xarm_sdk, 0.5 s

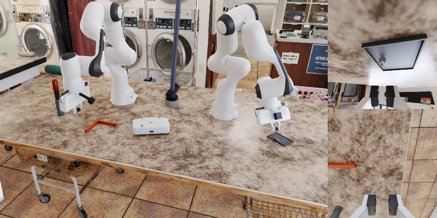R 620 -321 202, 0 0 -100, 100 -2 0, 17. L 257 659 63, 46 34 -82, -59 81 -1, 9. Camera 1659 476 808, -85 -28 -44, -31 95 0
right.set_servo_cartesian([620.0, -321.0, 201.6, -180.0, 0.2, 88.8])
right.set_gripper_position(175)
left.set_servo_cartesian([256.8, 659.3, 62.9, -179.6, 34.9, -143.5])
left.set_gripper_position(100)

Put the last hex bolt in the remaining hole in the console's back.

right.set_servo_cartesian([620.1, -321.1, 201.5, -179.9, 0.2, 88.7])
left.set_servo_cartesian([257.7, 658.8, 57.1, -180.1, 34.9, -144.1])
left.set_gripper_position(103)
